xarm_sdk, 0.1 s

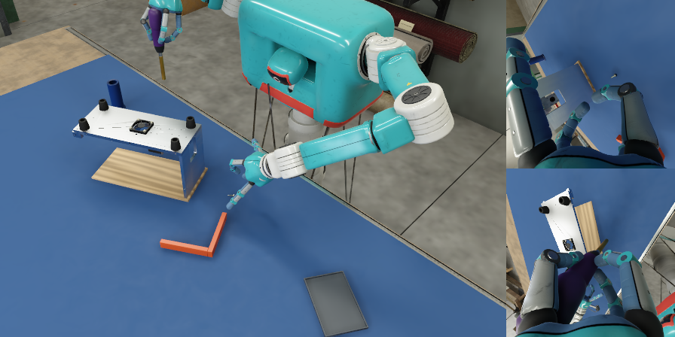R 407 -201 335, 38 6 -92, -78 55 -29, 23, tips 0 -23 121, 16 0 118, 0 14 118, -20 0 120. L 442 138 91, 5 -76 -65, -56 52 -65, 10, tips 0 12 111, 97 0 108, 0 -11 111, -94 0 111. Base. Camera 1054 800 910, -53 -53 -66, -71 70 1
right.set_servo_cartesian([407.2, -201.2, 334.9, -162.6, 15.2, -120.7])
right.set_gripper_position(157)
right.move_thumb(0.0, -22.6, 120.5)
right.move_index(16.3, 0.0, 117.7)
right.move_middle(0.0, 14.1, 118.3)
right.move_ring(-19.8, 0.0, 119.9)
left.set_servo_cartesian([441.8, 137.9, 91.3, -135.4, -23.3, -154.7])
left.set_gripper_position(65)
left.move_thumb(0.0, 11.7, 111.1)
left.move_index(96.5, 0.0, 108.2)
left.move_middle(0.0, -11.4, 111.2)
left.move_ring(-93.8, 0.0, 110.7)
base.move(0.0, 0.0, 0.0)

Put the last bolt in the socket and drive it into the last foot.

right.set_servo_cartesian([407.2, -201.1, 335.8, -162.6, 15.3, -120.7])
right.set_gripper_position(56)
right.move_thumb(-1.0, 3.4, 103.5)
right.move_index(0.3, -12.0, 108.7)
right.move_middle(-10.0, 5.1, 114.3)
right.move_ring(12.2, -9.0, 95.9)
left.set_servo_cartesian([444.6, 132.8, 84.1, -142.7, -13.2, -159.9])
left.set_gripper_position(64)
left.move_thumb(0.0, 11.3, 110.7)
left.move_index(96.9, 0.0, 108.6)
left.move_middle(0.0, -11.7, 110.8)
left.move_ring(-96.7, 0.0, 107.9)
